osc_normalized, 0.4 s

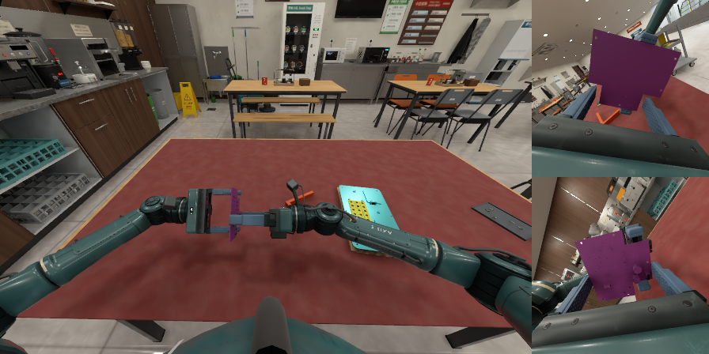R 390 72 175, -1 100 0, 69 1 -72, 103. L 425 86 159, 0 -100 1, -72 -1 -69, 82. Base. Camera 116 2 513, 79 2 -61, 2 -100 0

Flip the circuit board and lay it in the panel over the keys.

[0.001, -0.039, -0.001, 0.000, 0.000, 0.000, -0.73, -0.002, 0.019, 0.002, 0.000, 0.000, 0.000, -0.49, 0.000, 0.000, 0.000]
